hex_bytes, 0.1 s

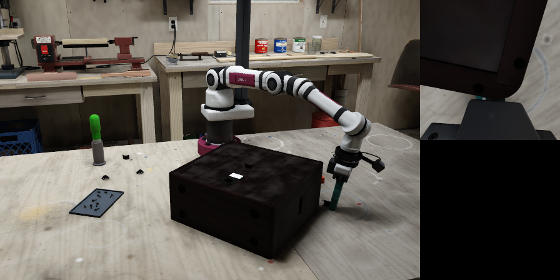R 350 540 943, -11 99 6, 48 0 88, 6. Camera 553, 0 34 94, 100 0 0

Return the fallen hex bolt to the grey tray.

7F88037F2800800800FFF
